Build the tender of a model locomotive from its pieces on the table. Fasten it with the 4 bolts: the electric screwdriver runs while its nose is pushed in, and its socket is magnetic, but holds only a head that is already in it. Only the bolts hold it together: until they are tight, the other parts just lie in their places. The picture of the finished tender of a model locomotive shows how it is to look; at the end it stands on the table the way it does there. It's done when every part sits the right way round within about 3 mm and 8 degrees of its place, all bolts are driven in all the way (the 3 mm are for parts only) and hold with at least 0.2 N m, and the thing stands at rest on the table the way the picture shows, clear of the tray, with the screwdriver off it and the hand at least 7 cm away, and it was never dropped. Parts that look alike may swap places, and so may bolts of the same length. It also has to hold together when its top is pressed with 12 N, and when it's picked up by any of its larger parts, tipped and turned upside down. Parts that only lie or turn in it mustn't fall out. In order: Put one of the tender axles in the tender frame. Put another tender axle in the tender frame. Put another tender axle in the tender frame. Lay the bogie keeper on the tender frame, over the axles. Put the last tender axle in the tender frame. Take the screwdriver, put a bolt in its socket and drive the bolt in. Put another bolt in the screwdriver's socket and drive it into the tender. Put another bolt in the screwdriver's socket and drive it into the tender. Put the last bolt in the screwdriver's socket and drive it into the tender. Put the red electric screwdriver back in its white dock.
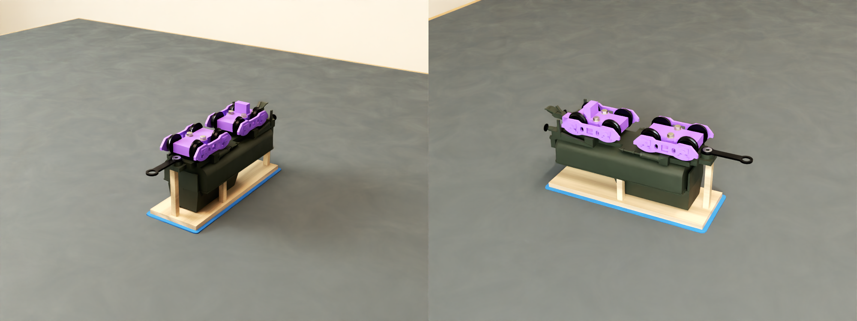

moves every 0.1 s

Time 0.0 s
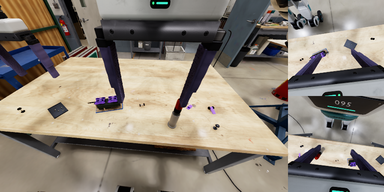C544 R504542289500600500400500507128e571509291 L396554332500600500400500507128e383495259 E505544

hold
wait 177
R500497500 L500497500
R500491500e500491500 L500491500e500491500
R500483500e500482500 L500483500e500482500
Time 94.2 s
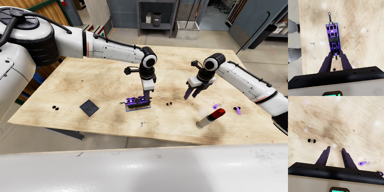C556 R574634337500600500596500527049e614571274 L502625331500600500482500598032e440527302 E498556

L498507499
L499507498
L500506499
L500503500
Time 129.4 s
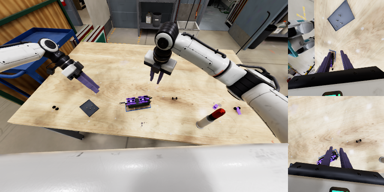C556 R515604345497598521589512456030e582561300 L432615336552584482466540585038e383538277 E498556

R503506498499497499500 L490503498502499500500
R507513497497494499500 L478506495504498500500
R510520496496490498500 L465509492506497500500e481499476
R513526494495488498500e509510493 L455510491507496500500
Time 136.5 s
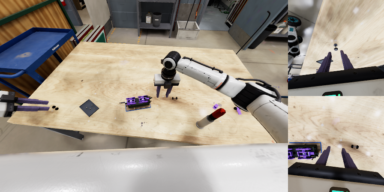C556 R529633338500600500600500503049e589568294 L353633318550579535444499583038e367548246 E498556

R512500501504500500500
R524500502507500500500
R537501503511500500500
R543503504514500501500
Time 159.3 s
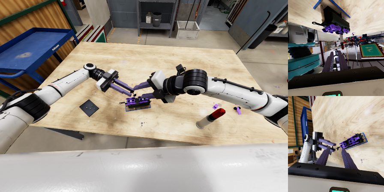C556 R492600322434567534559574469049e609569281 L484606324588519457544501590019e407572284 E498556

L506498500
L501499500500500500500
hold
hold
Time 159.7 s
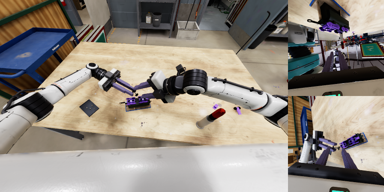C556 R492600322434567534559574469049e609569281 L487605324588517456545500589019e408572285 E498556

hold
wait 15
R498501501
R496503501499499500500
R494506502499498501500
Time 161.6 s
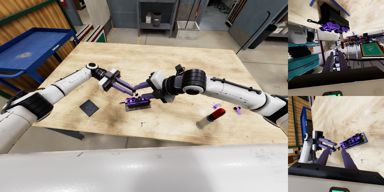C556 R492601322434567533560574469049e608569282 L487605324588517456545500589019e408572285 E498556

R492508503499498501500
R493507503
R496505502
R498503501
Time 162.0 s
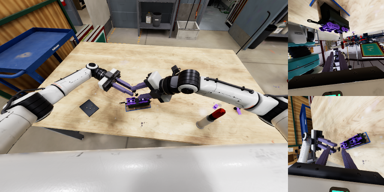C556 R489604323433567532560574469049e606571283 L487605324588517456545500589019e408572285 E498556

hold
hold
R500500500500500500480
hold
hold
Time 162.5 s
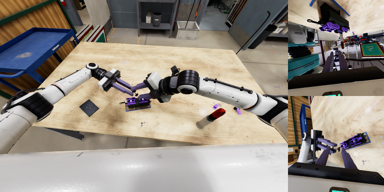C556 R489604323433567532560574469042e606571283 L487605324588517456545500589019e408572285 E498556

hold
L500500500500500500497
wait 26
L500500500500500500514
hold
hold
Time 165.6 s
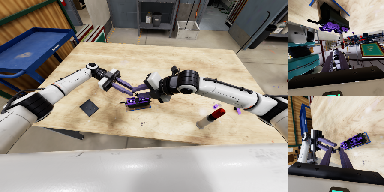C556 R489604323433567532560574469032e606571283 L487605324588517456545500589022e408572285 E498556

hold
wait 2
R500500500499501500500 L498500501
R499501501498503498500 L493499503
R498503502495506496500 L486498507
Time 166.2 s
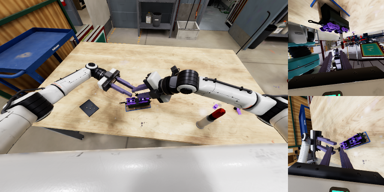C556 R488604323434568532560573467032e605571283 L486605325588517456545500589033e408572285 E498556

R498506503492509494500 L478496512501501500500
R498508503491512493500 L473495513502502501476
R498509503490513492500 L471496509504504503500
R498508503490513492500 L471499503506506505500
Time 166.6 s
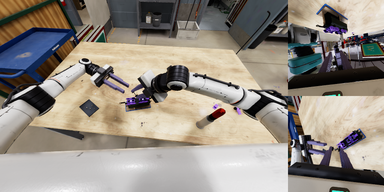C556 R488607324445577532560563451032e595572289 L476603329587519454547499588033e411567289 E498556

R498508502490513491500 L471501498509508506500
R498507502490513491500 L470503496511510507500e494482505
R498507503489513492500 L470503495511511508500
R498507503489513492500 L471502495511510509500
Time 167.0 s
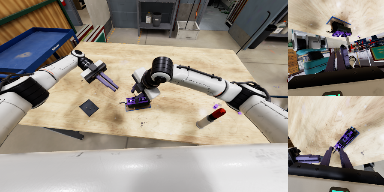C556 R487610325462588529555547431032e583570296 L463603328578534448558492581008e410560291 E498556

R498507502490513492500 L470503495512510509500
R498507502490513491500 L469503495512511508500
R497508502490513491500 L471503495511511508500
R497507501490513492500 L471503496511510508500
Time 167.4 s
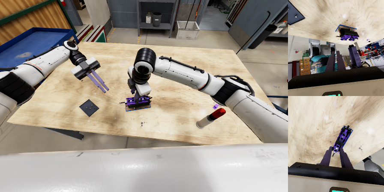C556 R486613327478596520544527415032e570568300 L450605326564553444571487569008e403555290 E498556

R497507501490514492500 L470506496511510508500
R497506501490513492500 L469510496512511508500e484489493
R498507501490513492500 L470517495512511508500
R498509500492511494500 L471521495511510508500
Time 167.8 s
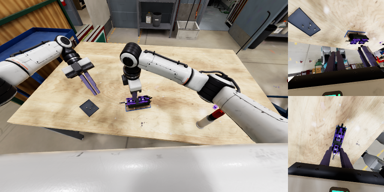C556 R485617327495600505526506404032e558566301 L435610324545571447584486552008e395551286 E498556

R498513501495508495500 L472524494511510508500
R499516501497504497500 L471524494512510508500
R500514500 L470524495512510508500
R500509500500500500500 L470524495511510508500e483496485
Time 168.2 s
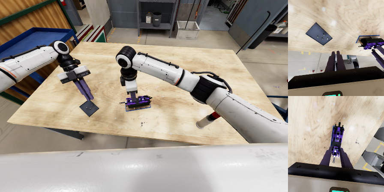C556 R484623327501600499519499402032e553567301 L423620321528585455592489537008e388551279 E498556

R500504500 L471524495511510508500
L472523496511510508500
R500500500 L472523496511510508500
L476523497510509507500
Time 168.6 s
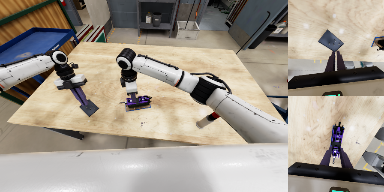C556 R484624327501600500519500402032e553567300 L410631319511593466598496520008e381550272 E498556

L483522498507506505500
L490520499504503503500
L496515500502501501500
L499509500
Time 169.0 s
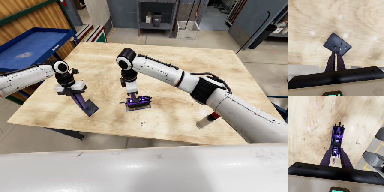C556 R484624327501600500519500402032e553567300 L405639318504596473599500514008e379552269 E498556

hold
hold
hold
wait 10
R499501500
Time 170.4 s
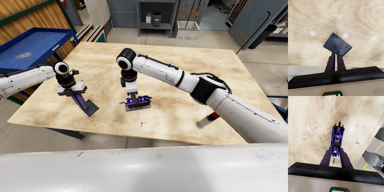C556 R484624327501600500519500402032e553567300 L405640318504596473599499514008e379552269 E498556

R499503500499500500500
R499505499
R499506499
R499507500
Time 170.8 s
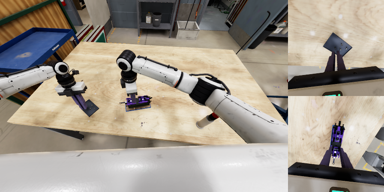C556 R484626327501600499519499402032e552568300 L405640318504596473599499514008e379552269 E498556

R499506500
R499504500
R500503500
hold
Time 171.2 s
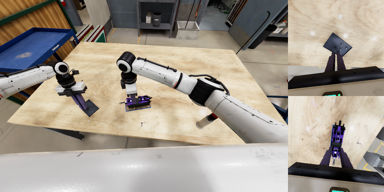C556 R483628327501600499519499402032e552569300 L405640318504596473599499514008e379552269 E498556

hold
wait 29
R500502500499500500515
R500502500499500500507
hold
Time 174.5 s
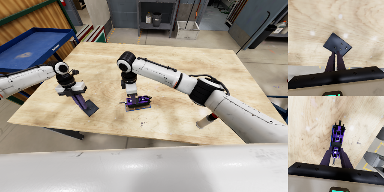C556 R483628327500600499519498402032e552569300 L405640319504596473599499514008e379552269 E498556

hold
hold
hold
hold
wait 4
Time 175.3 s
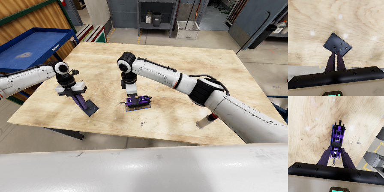C556 R483628327501600498519498402042e552569300 L405640318504596473599499514008e379552269 E498556

hold
hold
hold
hold
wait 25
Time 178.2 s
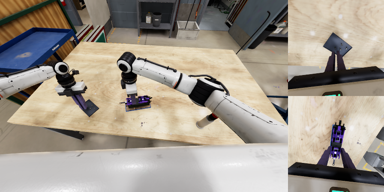C556 R483628327501600498519498402042e552569300 L405640318504596473599499514008e379552269 E498556

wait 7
R500497500
R500492500
R500483501500501501500
R502475504501502501500
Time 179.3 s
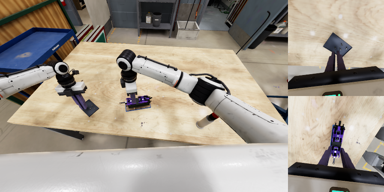C556 R483625327500600498518498402039e552568300 L405640318504596473599499514008e379552269 E498556

R505470512501505502493
R510470523501509503500
R515472532501514504500
R518473537502516505500
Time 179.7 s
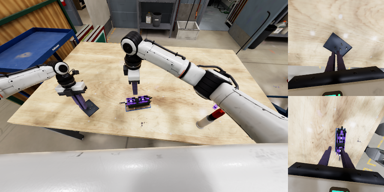C556 R487612336495600500505501400036e556562303 L405640318504596473599499514008e379552269 E498556

R519473539503516506500
R520474538503517506500
R520474538503517506500
R520474540503517505500
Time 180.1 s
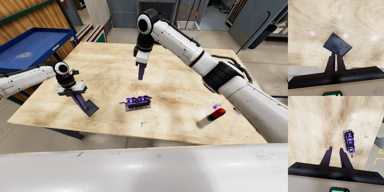C556 R496600353487599506480503402032e561556305 L405640318504596473599499514008e379552269 E498556

R520474540503517505500
R520476538503517505500
R524481531502517505500
R529490519501517504500
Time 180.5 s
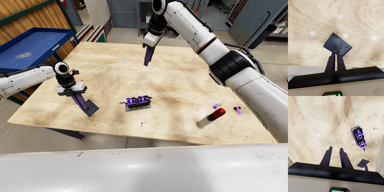C556 R503591368483598512458504409032e563549307 L405640318504596473599499514008e379552269 E498556

R534499505500517502500
R539509492498518501500e535514492
R541513485497518500500
R542516482497518500500
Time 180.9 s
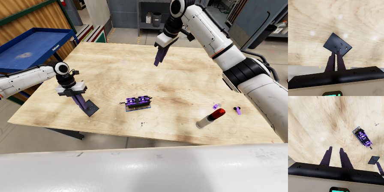C556 R521593368484597516433501426032e577555304 L405640318505596473599499514008e379552269 E498556

R542516482496518500500
R543516482496518501500
R542516482496518501500
R541516483496518500500
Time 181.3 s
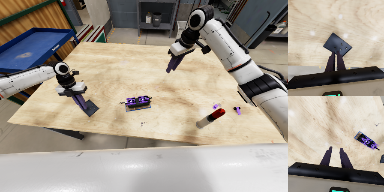C556 R540600360487598515415497448032e592563296 L405640318505596473599499514008e379553269 E498556

R541516483496518500500
R543516482496518500500
R544516482496518500500
R543516482496518500500
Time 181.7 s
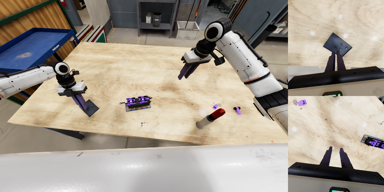C556 R559607353491599513404495473032e604567286 L405640318505596473599499514008e379552269 E498556

R542516482496517501500
R543517482496518501500e526500474
R542517482496518500500
R539516483496518500500
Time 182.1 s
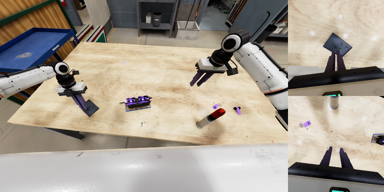C556 R577614345493599510400493500032e616568274 L405640318505596473599499514008e379552269 E498556

R536515484497518500500
R533515485497518500500
R531515487497518499500
R530516487497518499500
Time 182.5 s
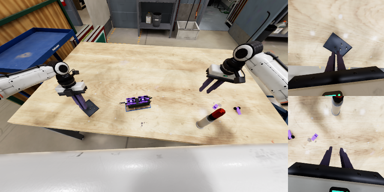C556 R592620339495600507404494528032e622567265 L405640319505596473599499514008e379552269 E498556

R530516487497518499500
R531515487498518499500
R530515488498518499500
R529516487497518500500
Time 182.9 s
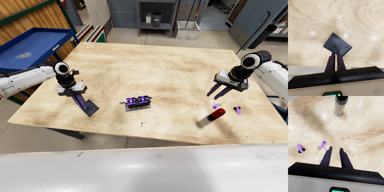C556 R606627333498600504416496553032e626566258 L405640318505596473599499514008e379552269 E498556

R529515487497518500500
R528514486497517499500
R525512488498515499500
R519509492499511499500
